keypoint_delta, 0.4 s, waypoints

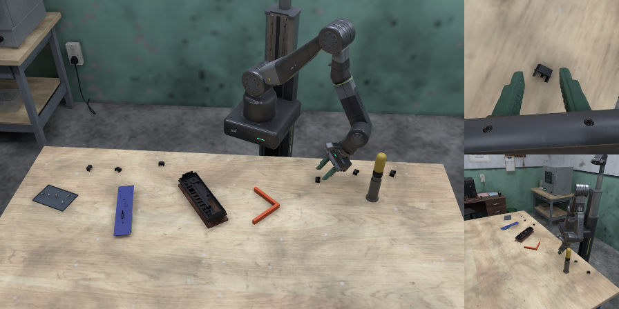R 337 1290 1446, -50 87 6, -37 -28 89, 40. Base. Camera 1344, -1 64 77, 100 2 0

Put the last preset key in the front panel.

R505508503475487491505501511
